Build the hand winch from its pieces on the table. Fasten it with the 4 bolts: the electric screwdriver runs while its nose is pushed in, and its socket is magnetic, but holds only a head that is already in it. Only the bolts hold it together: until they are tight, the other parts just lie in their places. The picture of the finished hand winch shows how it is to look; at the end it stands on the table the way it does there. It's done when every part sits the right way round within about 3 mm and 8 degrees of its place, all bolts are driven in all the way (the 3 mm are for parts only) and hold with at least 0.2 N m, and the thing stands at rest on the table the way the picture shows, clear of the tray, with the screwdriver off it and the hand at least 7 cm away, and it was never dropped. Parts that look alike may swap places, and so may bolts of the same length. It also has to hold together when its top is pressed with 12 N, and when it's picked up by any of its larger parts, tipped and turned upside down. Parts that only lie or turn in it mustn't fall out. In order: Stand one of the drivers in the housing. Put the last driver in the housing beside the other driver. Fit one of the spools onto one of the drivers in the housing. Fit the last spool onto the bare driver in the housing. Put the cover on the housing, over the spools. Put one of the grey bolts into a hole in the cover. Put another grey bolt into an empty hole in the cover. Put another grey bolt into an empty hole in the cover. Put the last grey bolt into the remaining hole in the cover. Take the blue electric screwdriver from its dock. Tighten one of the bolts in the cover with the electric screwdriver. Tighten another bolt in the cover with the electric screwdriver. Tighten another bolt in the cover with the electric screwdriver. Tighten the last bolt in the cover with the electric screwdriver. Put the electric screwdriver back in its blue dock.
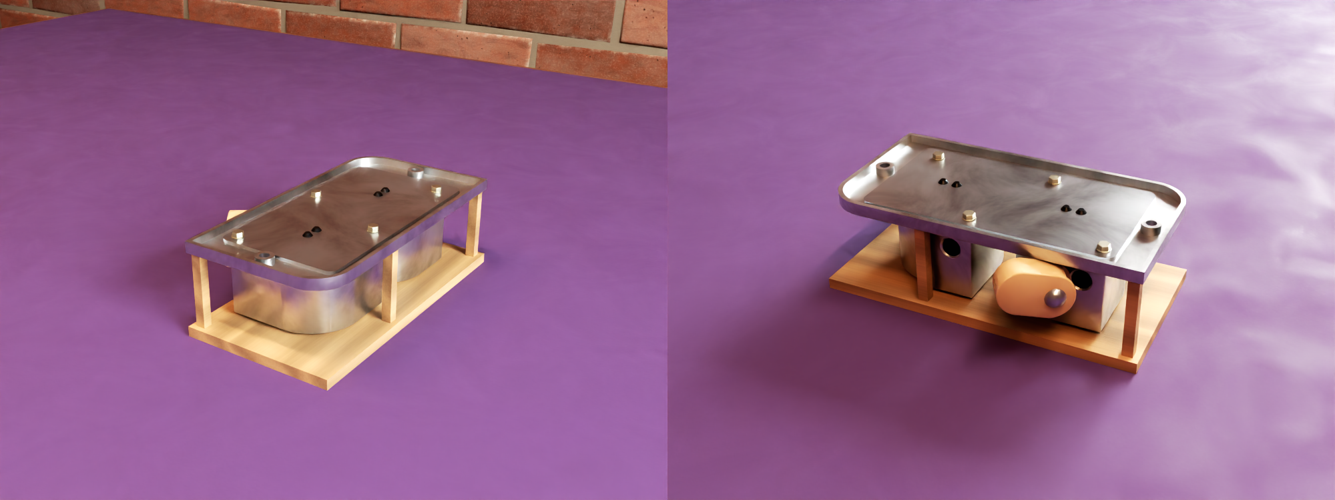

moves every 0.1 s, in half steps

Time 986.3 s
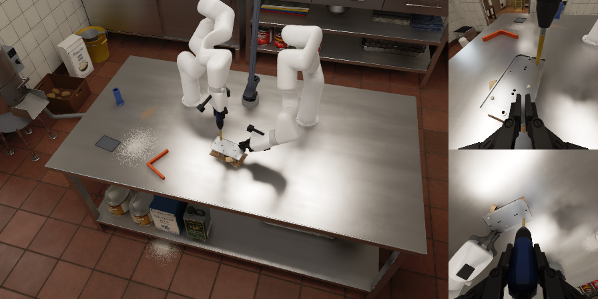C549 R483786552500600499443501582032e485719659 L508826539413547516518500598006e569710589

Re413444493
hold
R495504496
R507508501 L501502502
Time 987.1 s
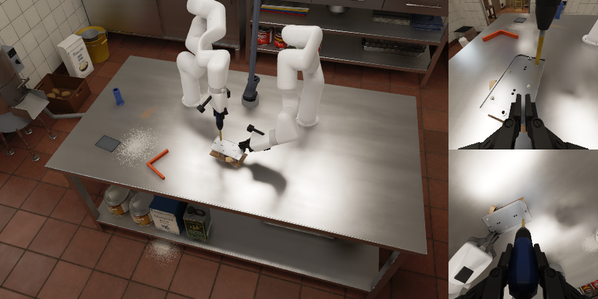C549 R483787552499600500443500582032e474712658 L508826539413547516518500598006e569710589

R501508502
R500508500
R500510500
hold
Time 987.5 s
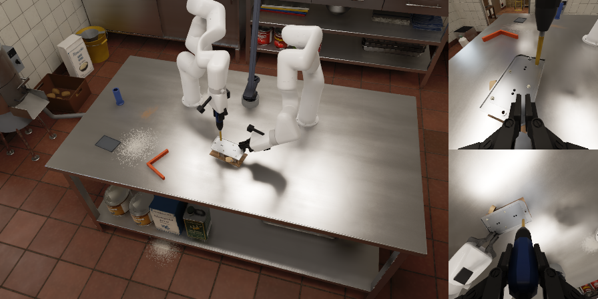C549 R483788552499600500443500582032e473712657 L508826539413547516518500598006e569710589

R503508501
hold
R503510501
hold
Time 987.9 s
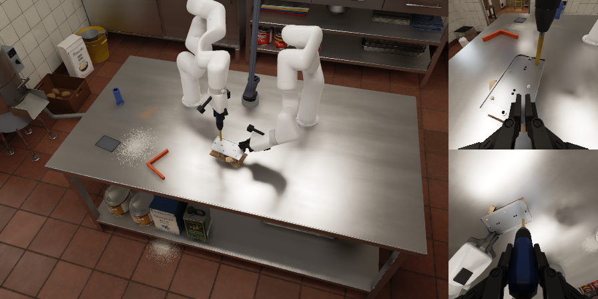C549 R483788552499600500443499582032e473712657 L508826539413547516518500598006e569710589

hold
R501508502
hold
R501510502
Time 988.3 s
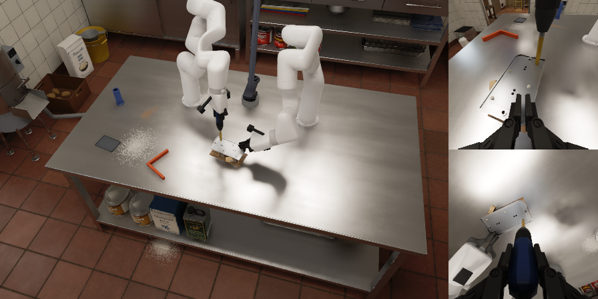C549 R483788552499600500443500582032e473712657 L508826539413547516518500598006e569710589

hold
hold
hold
hold
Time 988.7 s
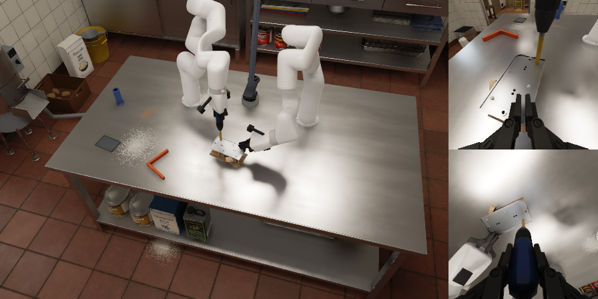C549 R483788552499600500443500582032e473712657 L508826539413547516518500598006e569710589

hold
R501510502
hold
hold
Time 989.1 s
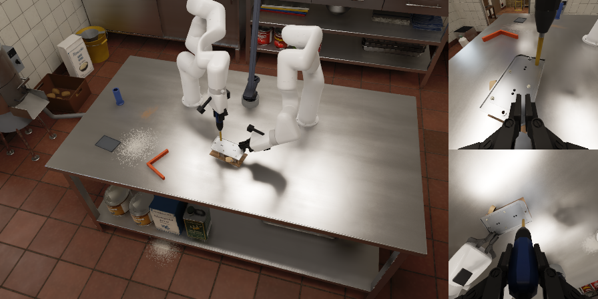C549 R483788552500600500443500582032e473712657 L508826539413547516518500598006e569710589

hold
R503510501
hold
hold
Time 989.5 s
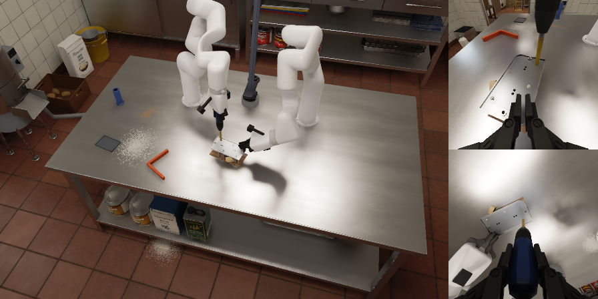C549 R483788552499600500443499582032e473712657 L508826539413547516518500598006e569710589

hold
hold
R501510502
hold
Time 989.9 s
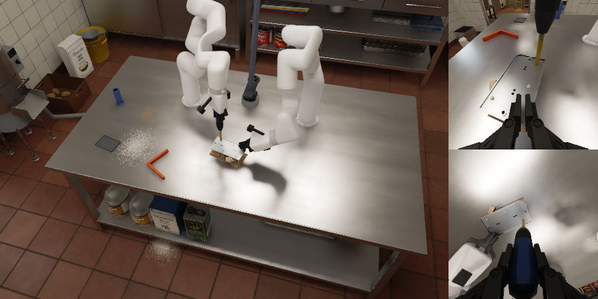C549 R483788552499600500443500582032e473712657 L508826539413547516518500598006e569710589

hold
hold
hold
hold
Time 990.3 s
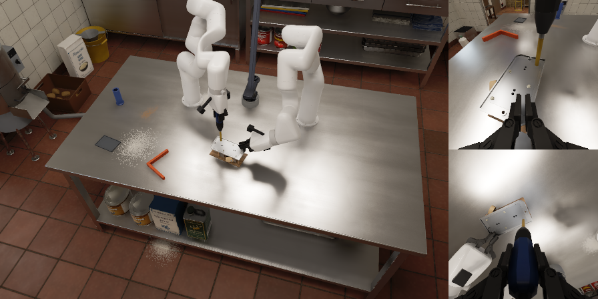C549 R483789552499600500443500582032e473712657 L508826539413547516518500598006e569710589

hold
R501510502
hold
hold
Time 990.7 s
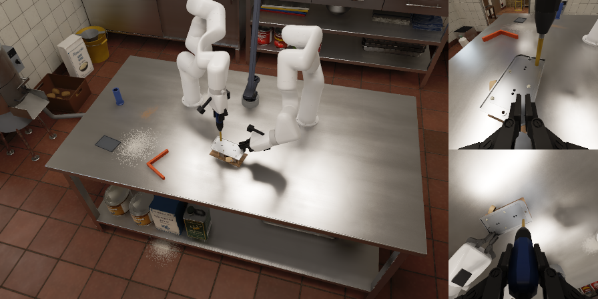C549 R483789552499600500442500582032e473712657 L508826539413547516518500598006e569710589

hold
hold
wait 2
Re361448470
hold
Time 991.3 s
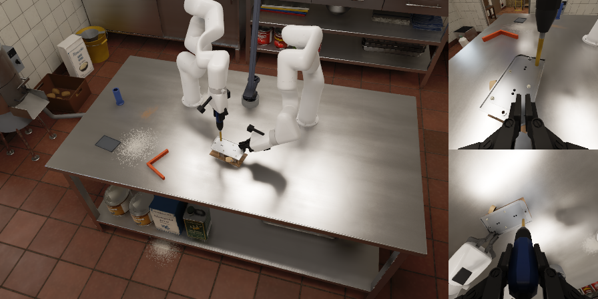C549 R483787552499600497442502582032e464708657 L508826539413547516518500598006e569710589

R496518497 L498502501
R503504505
R502494504 L501504502
R501486502
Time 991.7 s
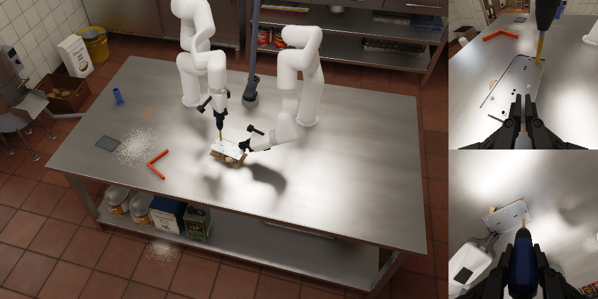C549 R483788552499600499443500582032e456705654 L508826539413547516518500598006e569710589

R504478498 L501502502
R510468493
R516476487500500500500
R528484484
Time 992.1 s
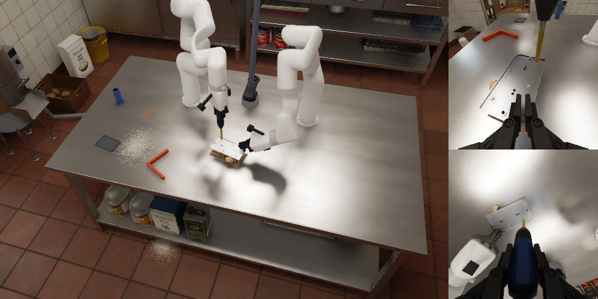C549 R485783551500600499443501582032e456705653 L508826539413547516518500598006e569710589

R541490479
R546494476
R544500477
R538502478497500499500
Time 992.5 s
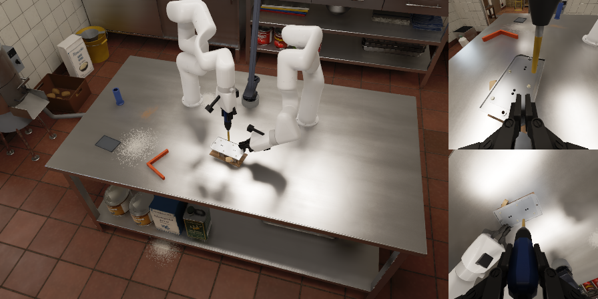C549 R494782546500600499443501582032e451704643 L508826539413547516518500598006e569710589

R528504485
R518504491
R509502495
hold
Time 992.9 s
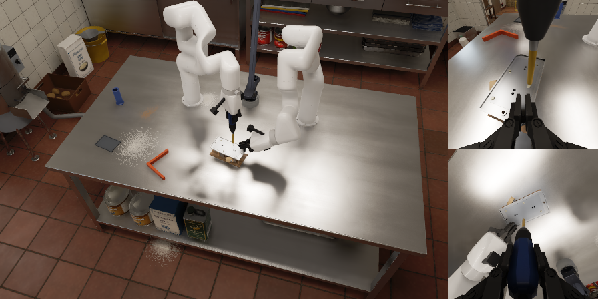C549 R498784544500600498443502582032e449704638 L508826539413547516518500598006e569710589

hold
hold
hold
hold
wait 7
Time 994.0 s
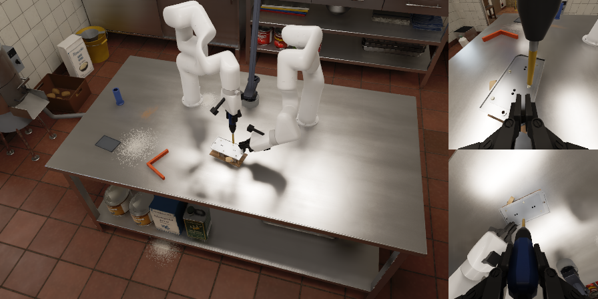C549 R498784544500600498443502582032e449704638 L508826539413547516518500598006e569710589

hold
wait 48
R500500500
R497500499
R497504499
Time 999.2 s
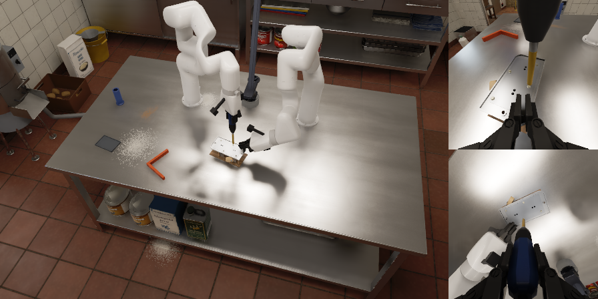C549 R498784544500600498443502582032e449704638 L508826539413547516518500598006e569710589

R497504499
R500506500
R500504500
R502506499
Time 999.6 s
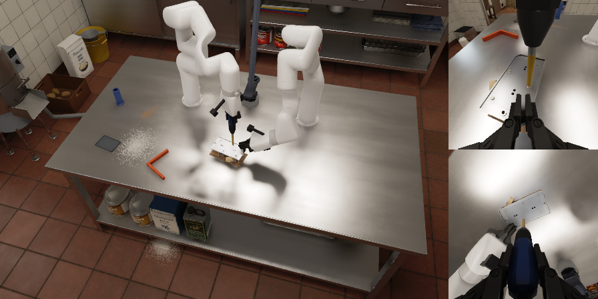C549 R498786544500600498443502582032e448704638 L508826539413547516518500598006e569710589

R502506499
R500506500
R500498500
hold
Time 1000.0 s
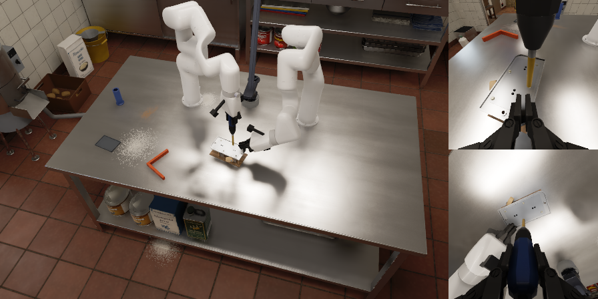C549 R498786544500600498443502582032e448704637 L508826539413547516518500598006e569710589

hold
hold
hold
hold
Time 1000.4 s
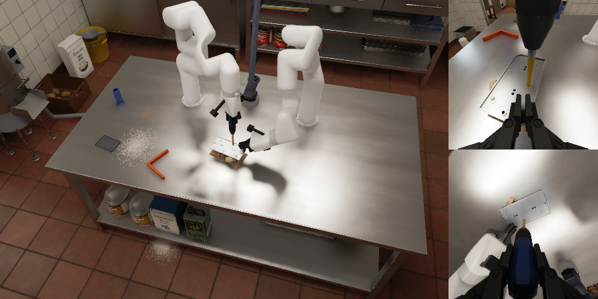C549 R498786544500600498443502582032e448704637 L508826539413547516518500598006e569710589

hold
R500498500
R499498503
R500500504
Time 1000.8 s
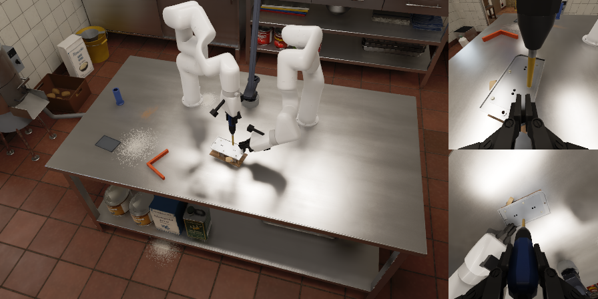C549 R498786544500600498443502582032e448704638 L508826539413547516518500598006e569710589

R498500501
R497500499
R498502496
hold
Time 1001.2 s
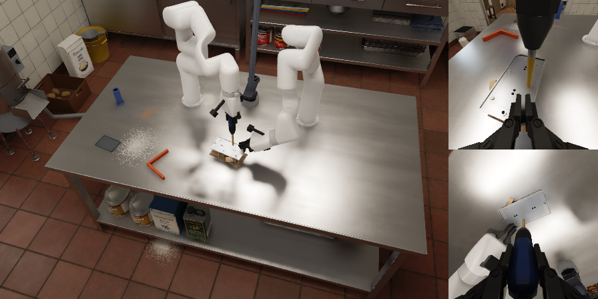C549 R497786543501600498443502582032e448704638 L508826539413547516518500598006e569710589

R502500499
hold
R503500501
hold
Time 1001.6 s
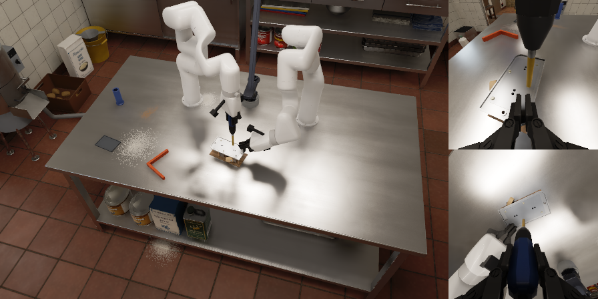C549 R498786544500600498443502582032e448704637 L508826539413547516518500598006e569710589

R501500502
hold
R498500501
hold
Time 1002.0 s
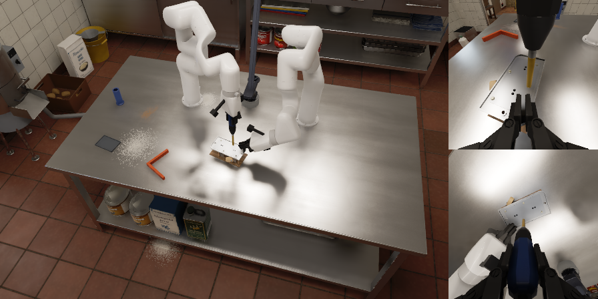C549 R498786544500600498443502582032e448704638 L508826539413547516518500598006e569710589

hold
R500498500
hold
hold
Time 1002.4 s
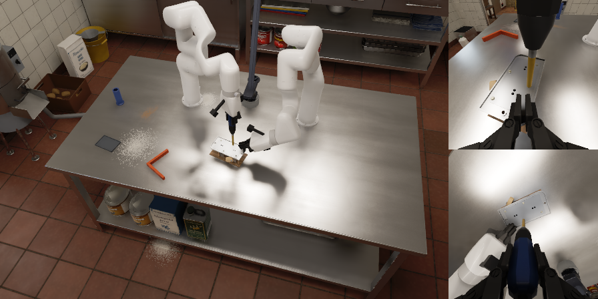C549 R498786544500600498443502582032e448704638 L508826539413547516518500598006e569710589

hold
hold
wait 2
R500502500
R500506500
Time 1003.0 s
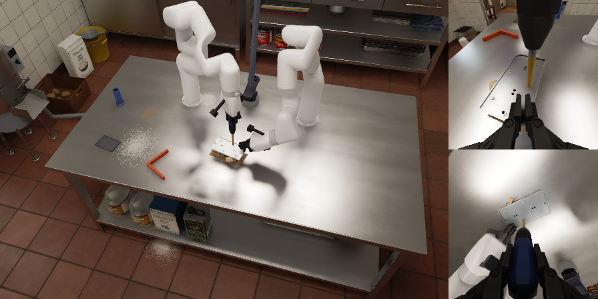C549 R498786544500600498443502582032e448704638 L508826539413547516518500598006e569710589

R500510500
R500510500
R500508500
R500510500
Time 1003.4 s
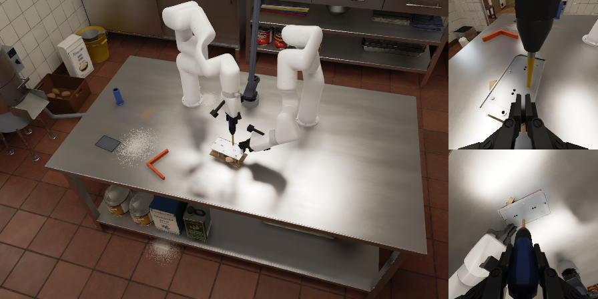C549 R498787543500600498443501582032e448704637 L508826539413547516518500598006e569710589

hold
hold
R498510501
hold
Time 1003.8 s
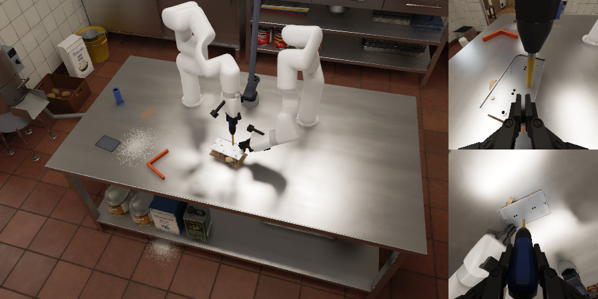C549 R498787543500600499443501582032e447704636 L508826539413547516518500598006e569710589

hold
R499510503
R501508502
hold
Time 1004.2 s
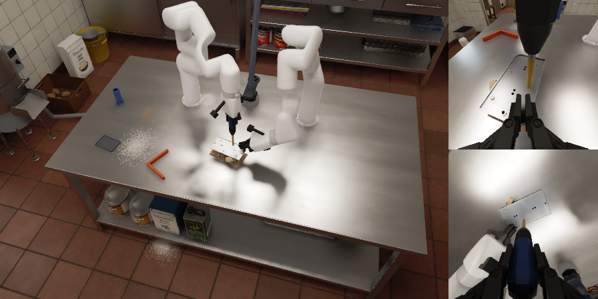C549 R498788544500600498443502582032e448704637 L508826539413547516518500598006e569710589

hold
R498510501
hold
hold
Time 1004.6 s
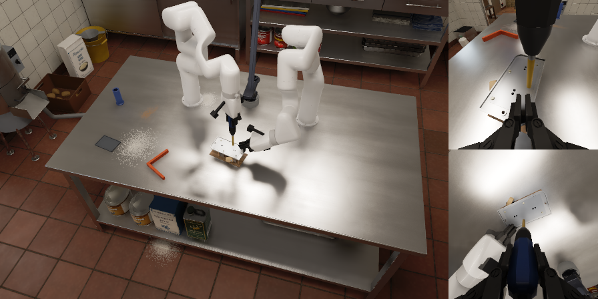C549 R498788544500600498443502582032e448704636 L508826539413547516518500598006e569710589

R500510500
hold
R498510501
hold
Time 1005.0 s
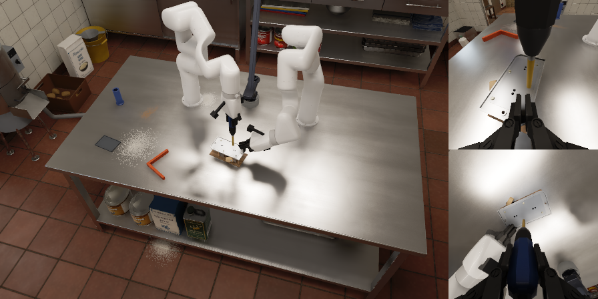C549 R498788543500600499443501582032e447704636 L508826539413547516518500598006e569710589

hold
hold
R499510503
hold
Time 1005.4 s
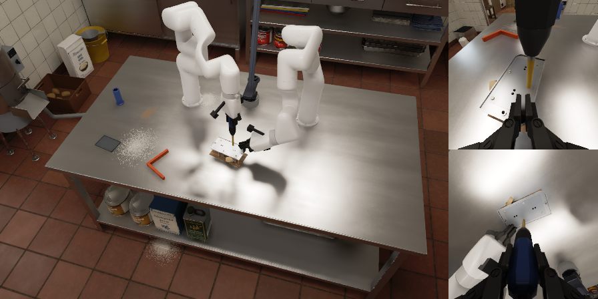C549 R498788543500600498443502582032e447704636 L508826539413547516518500598006e569710589

R500512500
R500510500
hold
R499510503
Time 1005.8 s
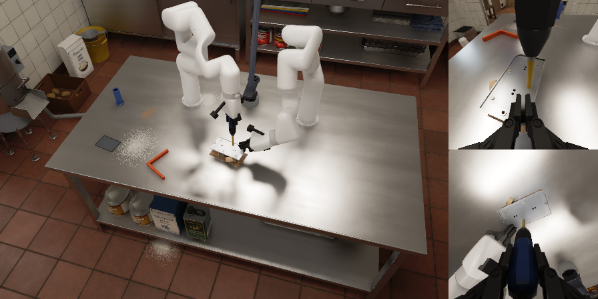C549 R498789543500600498443501582032e447704636 L508826539413547516518500598006e569710589

hold
hold
R498510501
R498512501
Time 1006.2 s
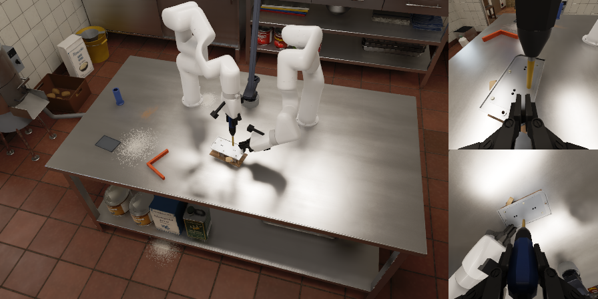C549 R498789544500600498443501582032e447704636 L508826539413547516518500598006e569710589

hold
hold
hold
hold
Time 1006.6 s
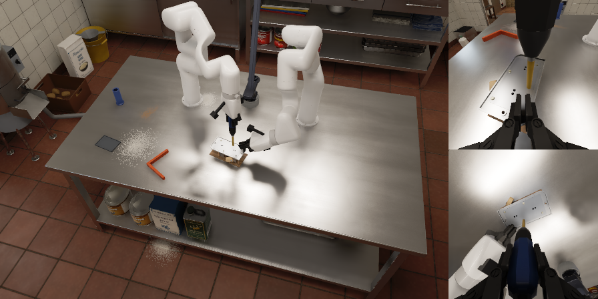C549 R498789543500600498443501582032e447704636 L508826539413547516518500598006e569710589

hold
hold
hold
hold
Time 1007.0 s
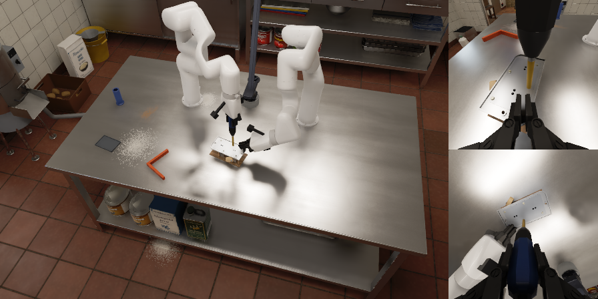C549 R498789543500600498442501582032e447704636 L508826539413547516518500598006e569710589

hold
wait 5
R500506500
R500500500
R500494500
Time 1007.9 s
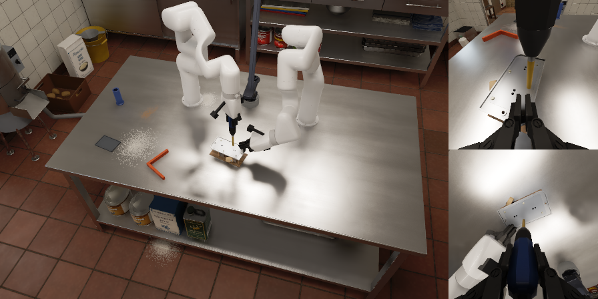C549 R498788543500600498443501582032e447704636 L508826539413547516518500598006e569710589

R500488500
R499482498
R497472495
R490472489
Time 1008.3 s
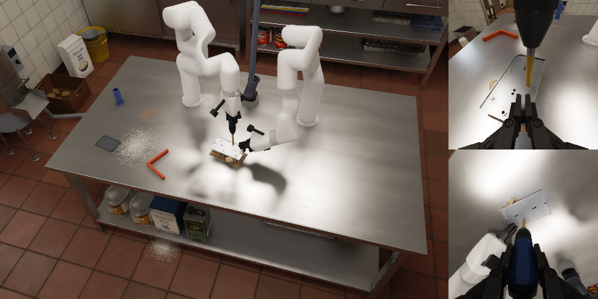C549 R498785543500600498442502582032e448704637 L508826539413547516518500598006e569710589

R479482486
R469488480
R462494474
R464498474
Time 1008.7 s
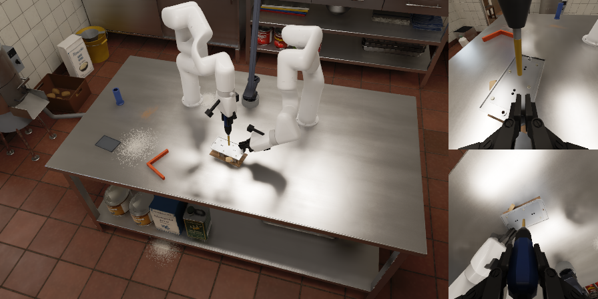C549 R492783539500600498443502582032e447704636 L508826539413547516518500598006e569710589

R469502475
R478506484499500503500
R486506491
R495502496
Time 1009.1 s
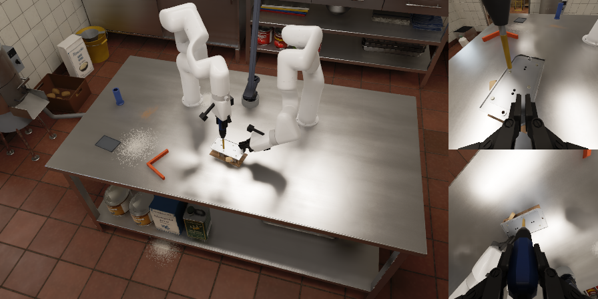C549 R487784535499600498443502582032e445705633 L508826539413547516518500598006e569710589

hold
hold
hold
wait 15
R500500500
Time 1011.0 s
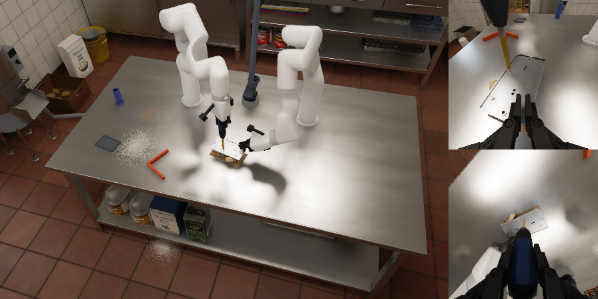C549 R486784535499600498443501582032e445705633 L508826539413547516518500598006e569710589

hold
R501502502
R501504502
R500506500
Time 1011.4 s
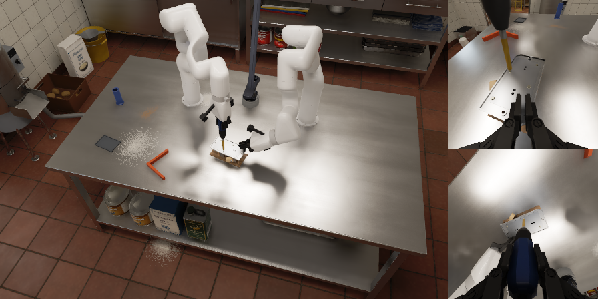C549 R486785535499600498443501582032e445705633 L508826539413547516518500598006e569710589

R500506500
R500506500
R500504500
R500498500
